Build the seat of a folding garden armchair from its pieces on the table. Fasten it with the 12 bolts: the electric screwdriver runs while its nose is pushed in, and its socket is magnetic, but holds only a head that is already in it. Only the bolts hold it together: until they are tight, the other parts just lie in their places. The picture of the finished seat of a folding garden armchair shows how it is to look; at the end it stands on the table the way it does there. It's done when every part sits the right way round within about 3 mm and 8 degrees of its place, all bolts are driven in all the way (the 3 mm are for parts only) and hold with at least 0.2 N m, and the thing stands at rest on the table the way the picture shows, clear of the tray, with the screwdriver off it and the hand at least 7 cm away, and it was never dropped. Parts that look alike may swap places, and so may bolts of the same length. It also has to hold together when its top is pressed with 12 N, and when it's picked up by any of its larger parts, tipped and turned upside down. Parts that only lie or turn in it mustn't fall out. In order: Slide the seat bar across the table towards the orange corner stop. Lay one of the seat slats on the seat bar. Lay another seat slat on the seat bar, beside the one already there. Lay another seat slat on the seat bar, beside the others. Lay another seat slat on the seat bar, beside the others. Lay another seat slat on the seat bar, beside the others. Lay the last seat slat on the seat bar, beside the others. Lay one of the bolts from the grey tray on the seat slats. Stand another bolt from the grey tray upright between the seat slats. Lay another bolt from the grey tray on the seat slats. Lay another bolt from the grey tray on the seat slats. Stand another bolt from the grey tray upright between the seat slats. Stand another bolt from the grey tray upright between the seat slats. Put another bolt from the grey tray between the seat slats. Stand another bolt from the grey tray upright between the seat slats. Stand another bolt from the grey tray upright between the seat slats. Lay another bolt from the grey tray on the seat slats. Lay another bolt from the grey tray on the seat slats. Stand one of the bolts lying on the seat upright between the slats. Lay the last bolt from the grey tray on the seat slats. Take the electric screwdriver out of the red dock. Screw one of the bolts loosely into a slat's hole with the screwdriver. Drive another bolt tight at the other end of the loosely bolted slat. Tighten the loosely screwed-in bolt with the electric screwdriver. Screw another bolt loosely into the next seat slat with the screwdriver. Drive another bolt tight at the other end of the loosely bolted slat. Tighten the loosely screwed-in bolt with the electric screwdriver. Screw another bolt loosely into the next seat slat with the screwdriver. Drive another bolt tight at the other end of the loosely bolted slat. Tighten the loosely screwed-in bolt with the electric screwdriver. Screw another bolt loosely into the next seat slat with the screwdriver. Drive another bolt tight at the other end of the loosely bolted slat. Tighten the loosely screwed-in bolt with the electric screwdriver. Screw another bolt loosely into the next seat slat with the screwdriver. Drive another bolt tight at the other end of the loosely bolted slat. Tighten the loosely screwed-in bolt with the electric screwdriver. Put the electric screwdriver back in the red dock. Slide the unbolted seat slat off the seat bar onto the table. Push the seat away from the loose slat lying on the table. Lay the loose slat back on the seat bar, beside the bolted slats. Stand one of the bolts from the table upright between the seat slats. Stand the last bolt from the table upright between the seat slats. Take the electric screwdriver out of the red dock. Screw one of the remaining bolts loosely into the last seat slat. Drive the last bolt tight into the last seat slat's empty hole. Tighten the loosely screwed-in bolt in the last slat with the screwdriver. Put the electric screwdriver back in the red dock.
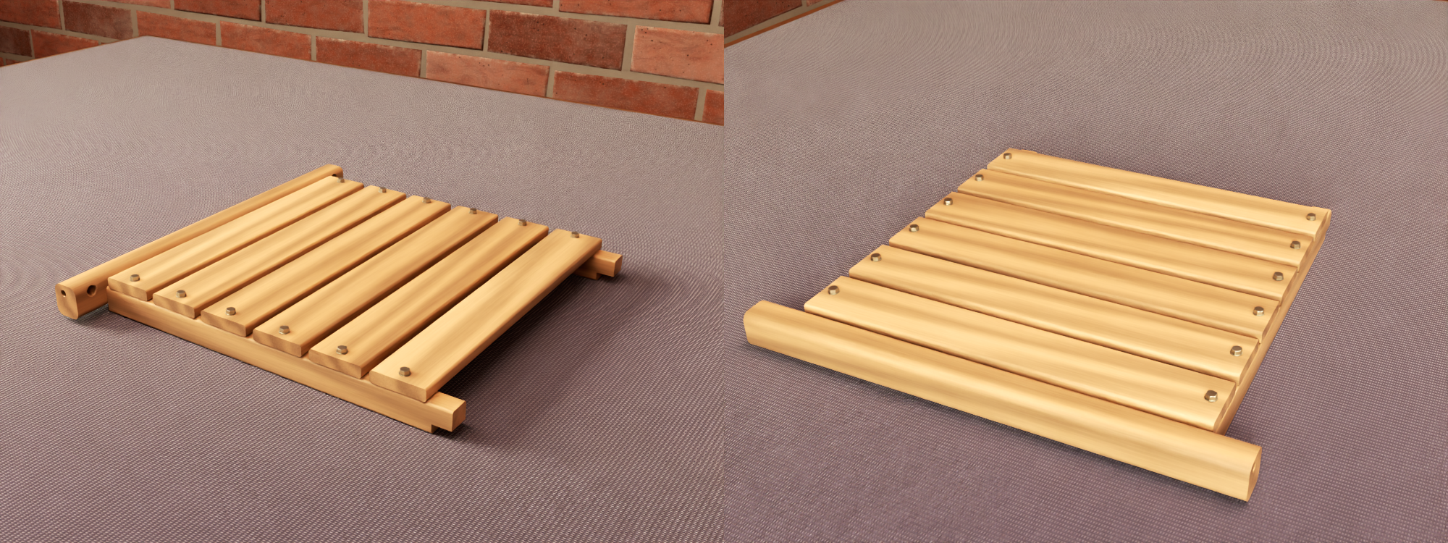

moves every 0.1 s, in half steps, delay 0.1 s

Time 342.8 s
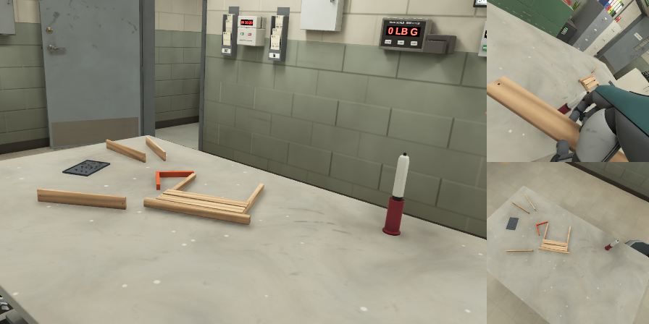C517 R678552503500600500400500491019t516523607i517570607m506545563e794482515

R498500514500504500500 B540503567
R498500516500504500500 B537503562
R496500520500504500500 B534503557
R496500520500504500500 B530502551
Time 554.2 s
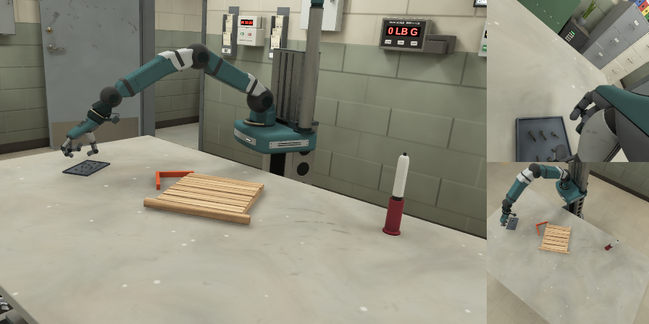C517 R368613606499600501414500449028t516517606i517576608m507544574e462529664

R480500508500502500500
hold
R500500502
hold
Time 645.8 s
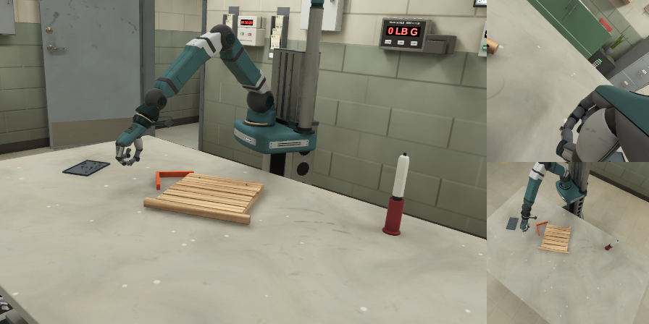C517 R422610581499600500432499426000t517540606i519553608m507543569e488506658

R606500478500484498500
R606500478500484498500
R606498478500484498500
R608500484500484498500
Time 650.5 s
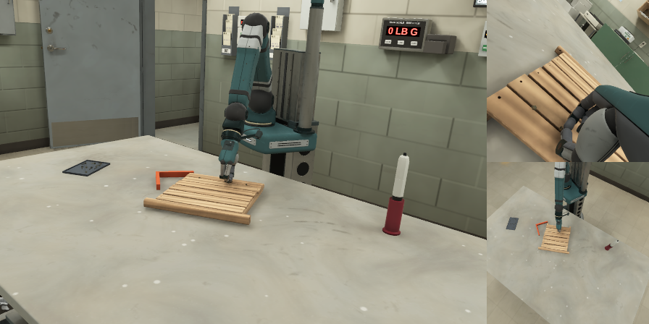C517 R501618577502600500473500404000t518540606i519553608m507543570e517495657

hold
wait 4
Ri500498499
hold
hold
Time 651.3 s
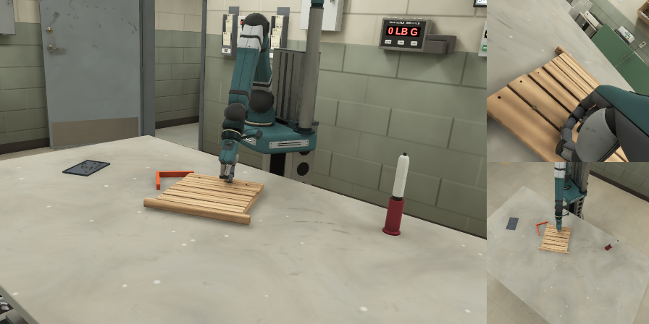C517 R501618577502600500473500404000t518540606i519553608m507543570e517495657

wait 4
Rt499501500
hold
hold
hold
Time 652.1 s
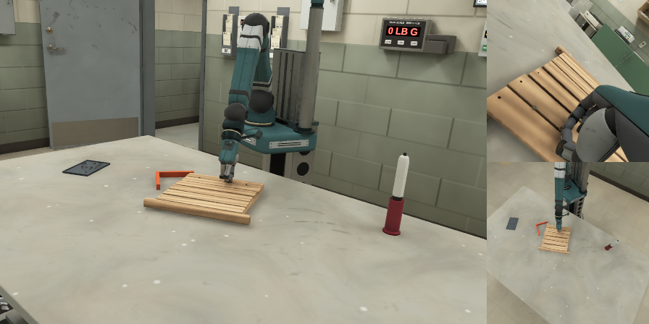C517 R501618577502600500473500404000t517540607i519553608m507543570e517495657

Rt500501499
hold
hold
hold
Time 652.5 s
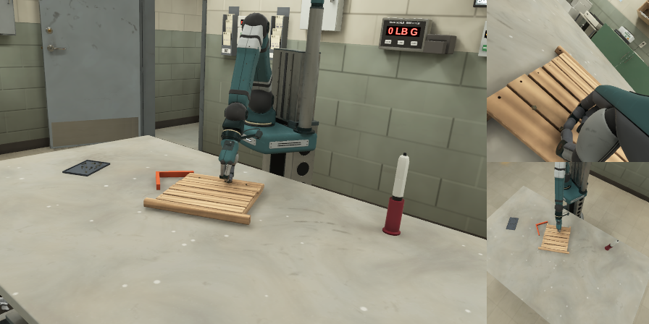C517 R501618577502600500473500404000t517540606i519553608m507543570e517495657

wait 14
Rt501501500
hold
hold
hold
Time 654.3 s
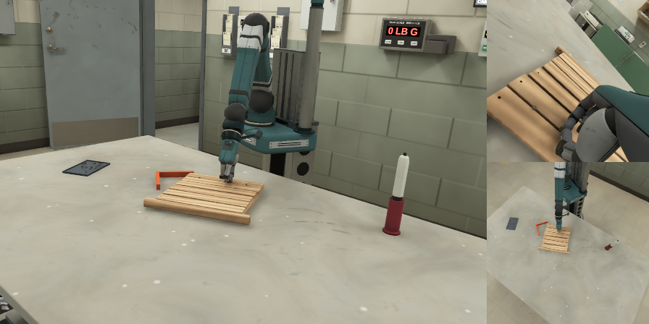C517 R501618577502600500473500404000t518540607i519553608m507543570e517495657

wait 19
Ri500499499
Rt500501500i500499500
Rt500499500i500501500
R500500502t500496500i500504500
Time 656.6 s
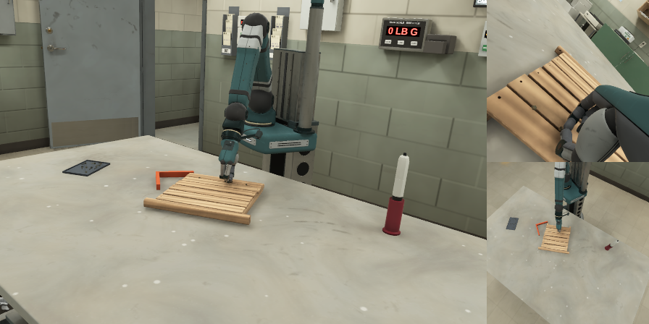C517 R501618577502600500473500404000t518540607i519553608m507543570e517495657

Rt500494500i499507500
Ri499507500m500500502
hold
Rm500500502
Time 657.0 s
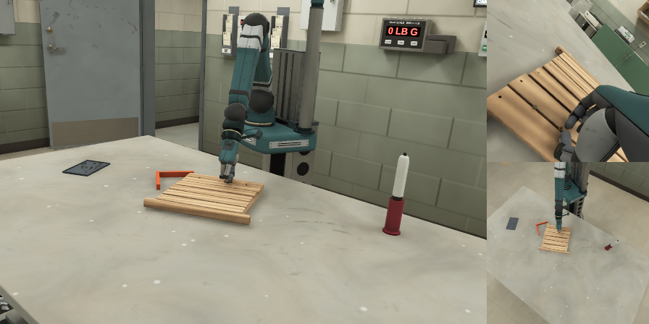C517 R501618577502600500473500404002t518534607i518560608m507543571e517495657

Rm499500502
Rm499500502
R498496500m500500502
R496482500
R486468500500502500500
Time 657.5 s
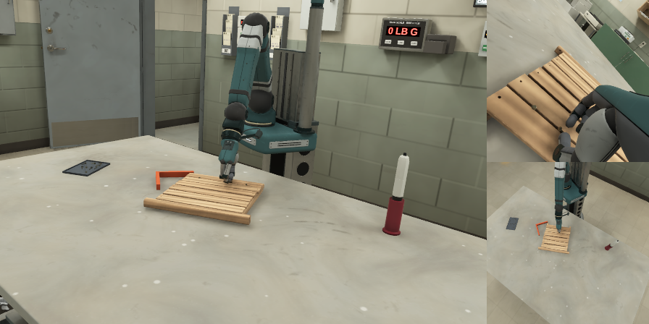C517 R501618577502600500473500404004t518534607i518561608m506543573e517495657

R454470500500510500500
R424480500500516500500t500500499
R406488500502518500500
R402492502502518502500
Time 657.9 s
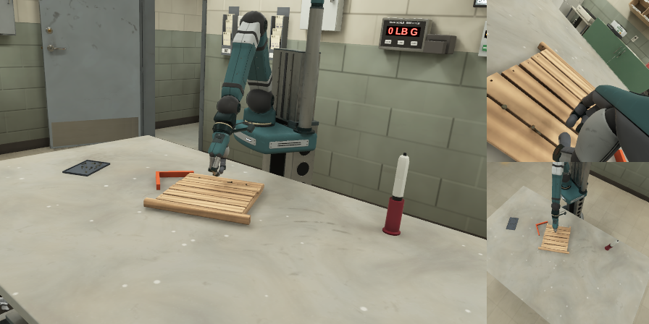C517 R490612577502600499465500406003t518534607i518561608m507543574e515494661

R398494502500518502500
R394496502500518502500
R394492502500518502500
R396494504500518502500
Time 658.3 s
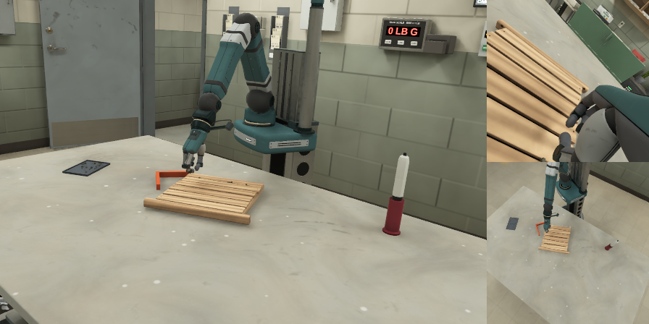C517 R470611577502600500453501412003t518534606i518561608m507543574e508496660

R394496508500518502500
R394502514500518502500
R396500520500516502500
R398500524500516502500
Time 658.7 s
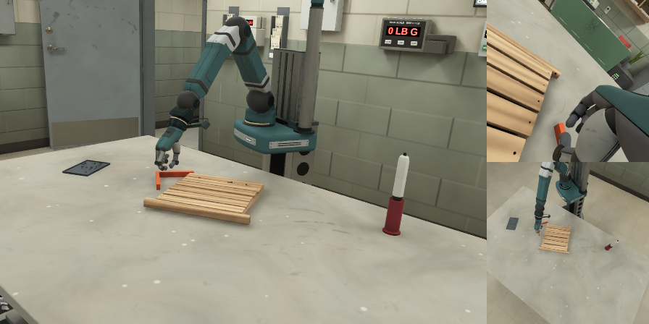C517 R446610578501600500441501419003t518534606i518561608m507543574e498500658

R400498528500516502500
R402498532500516502500
R404500534500516502500
R404502536500516502500
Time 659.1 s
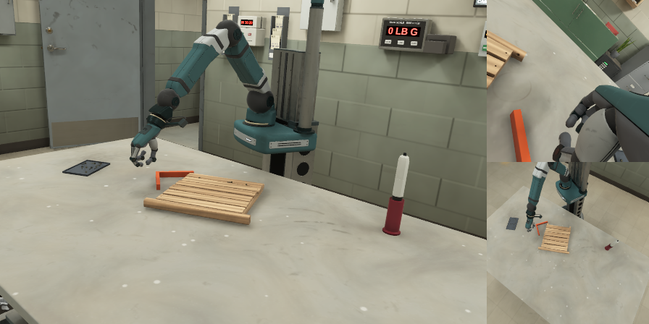C517 R426610584500600500432500426003t518534606i518561608m507543574e490504659

R404502540502516500500
R404500542500516500500
R406500544500514502500
R406502544500514502500
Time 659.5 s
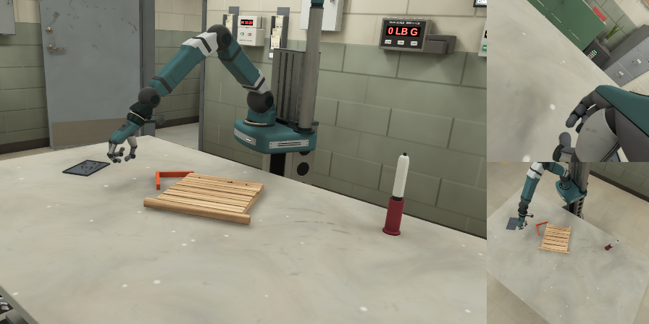C517 R410610591501600501425501434003t518534606i518561608m507543574e484507660

R408504542500514502500
R412508542500514500500i500499500
R414514540500512502500t500501500m500500499
R418520534500512502500m500500498
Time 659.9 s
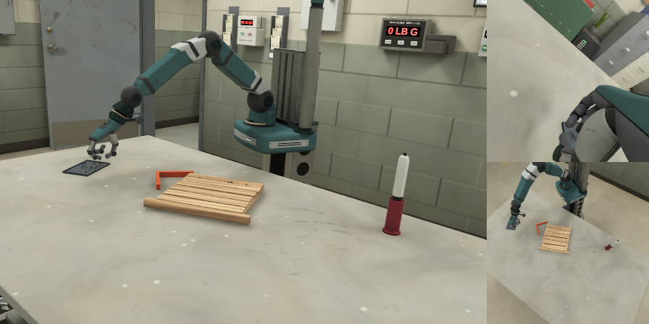C517 R389612600500600501418501442003t518534606i518560608m507543574e473515663

R428532526500508502500
R442540518500506500500i500499500m500500498
R458538514500504500500
R474530508500504502500m500501498
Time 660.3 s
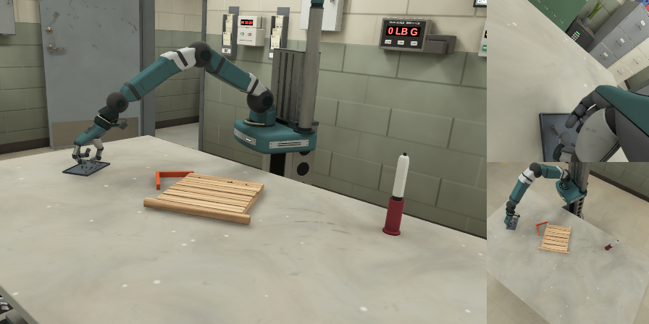C517 R377618603501600502416501446002t518534606i518560608m507543572e467523663

R488516506t500501500
hold
Ri500499500
R500498500500500500500
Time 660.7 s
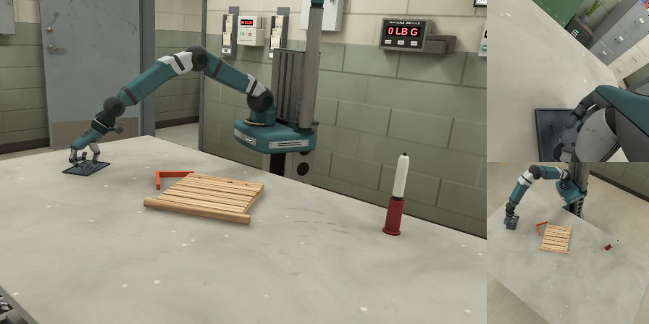C517 R375621604500600501415500447001t518535606i518559608m507544570e464527662

hold
Ri500499499
Rt500501500
hold
Rt500500499i500501500m500500501
Rt500497500i500503501m500500502
R498498500t499495501i499505501m499499504
Rt500495501
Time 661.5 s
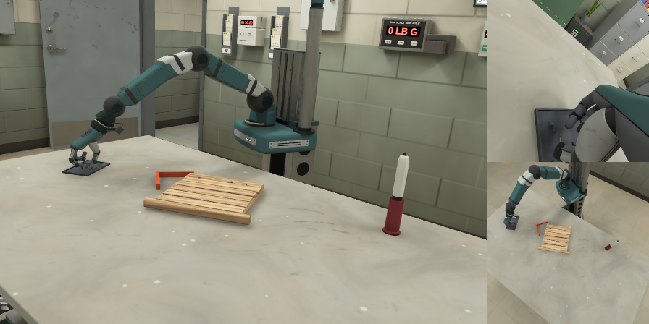C517 R375621604500600501415501447001t518535606i518559607m507544571e464527662

Rm500500502
Rt500501500i500498500
Rt500503499i500497499
Rt501510496i502491496m500500498
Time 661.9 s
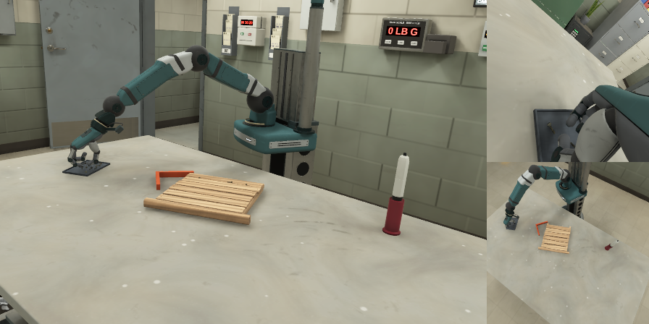C517 R375621604500600501415501447005t518532606i518561608m507543574e464527662

Rt502515492i503487492m500500497
Rt501514493i502488493m500500497
Rt499494503i498506503m500500502
Rm500500502
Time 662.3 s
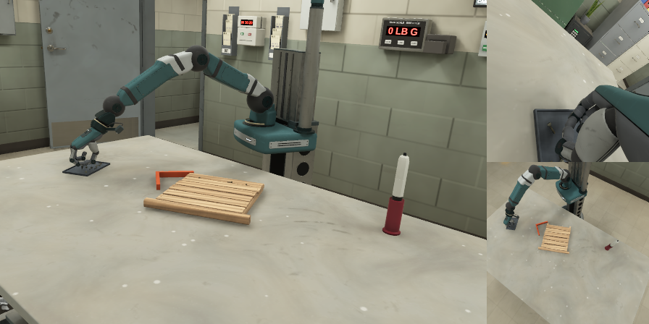C517 R375621604500600501415501447000t518541603i519553604m507543571e464527662

hold
Rm500500501
hold
Rt500502501i500497501
Rt501504498i501496498
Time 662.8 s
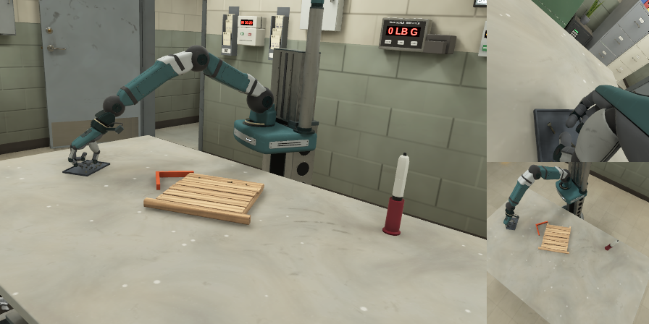C517 R375621604500600501415501447003t517534606i518560607m507543574e464527662

Rt501512494i502489494m500500497
Rt502518489i503484490
Rt502514493i503489494m500500497
Rt501509496i501493497m500500497
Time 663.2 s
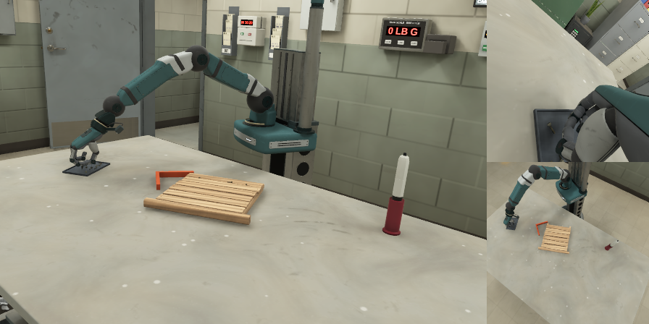C517 R375621604500600501415501447000t518542603i519553604m507543571e464527662

Rt500495503i499505504m500500502
hold
Rm500499503
Rm499500502
hold
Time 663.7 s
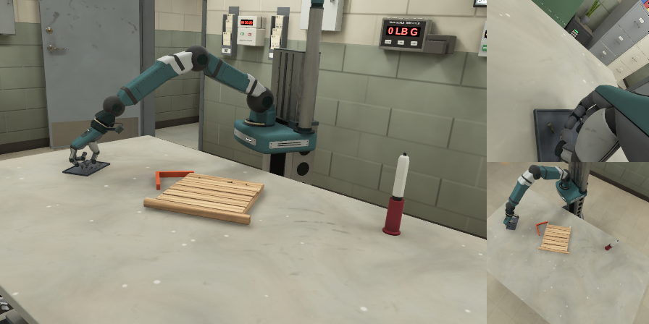C517 R375621604500600501415501447000t518537606i518557608m506543573e464527662

hold
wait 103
R506506492500498502500
R516516482498496504500
R516520480498496504500
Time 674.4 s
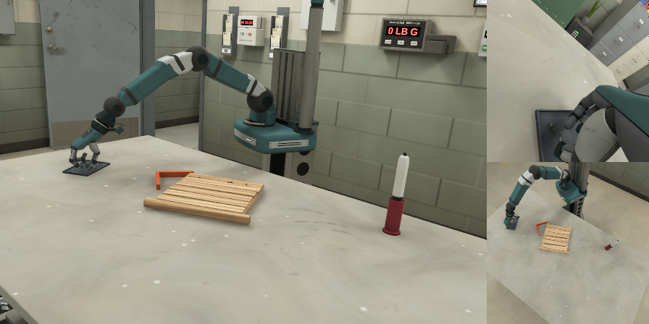C517 R375622603499600501416500446000t518537606i519558608m506543574e464527662

R508518488500496502500
R502514496
R500510498
R500506498
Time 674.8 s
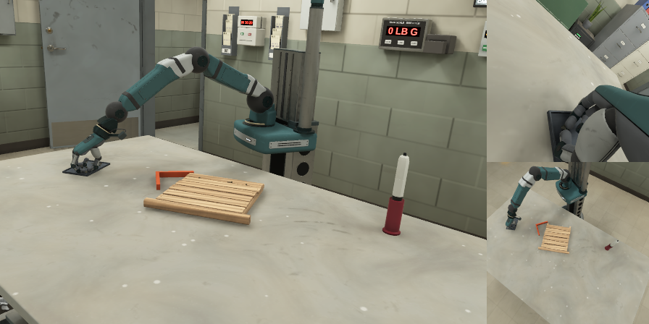C517 R377625601498600501417499444000t518537606i519558608m506543574e464528661

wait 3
Rt499499500
hold
hold
Ri499501501
R500506500
R500508500
Ri499502501
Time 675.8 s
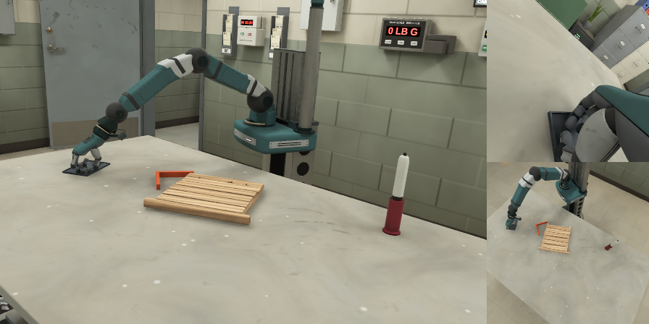C517 R377625601497600500417498444000t517536606i519557607m506543574e464529660

hold
Rt501500500
Rt501500501
R500508502t501504500i500497501
Ri500496501
Rt500504500
Rt500503500i501496500
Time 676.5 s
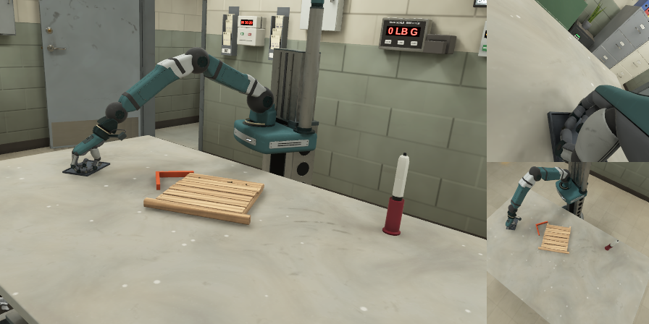C517 R377625601497600500417498444000t518539606i519555608m506543574e464529660

Rt500503500i501496500
R502510502t500499500i500499500
Rt500501498i500498498m500500499
Rt500503497i500496497m501500497
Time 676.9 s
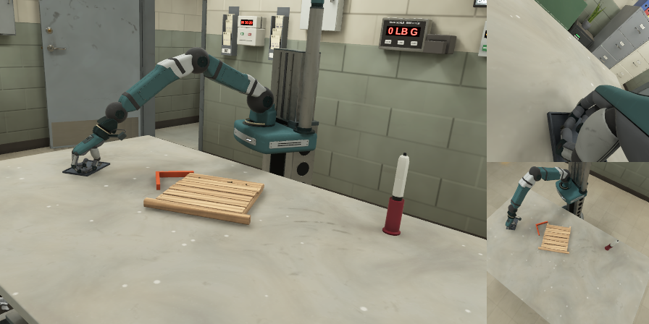C517 R377625600497600500417498444000t518540606i519554607m506543574e464529660

hold
Ri501497499m500500497
Rm500500497
Rm500500497
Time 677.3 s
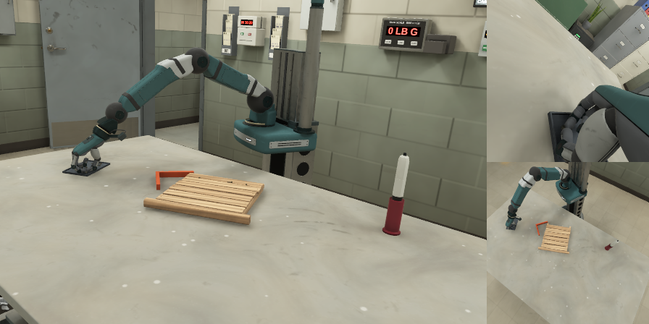C517 R377626601497600500417498444000t518540605i519554606m506543570e464529660

Rm500500497
Rm500500497
Rm500500497
Rm500500497
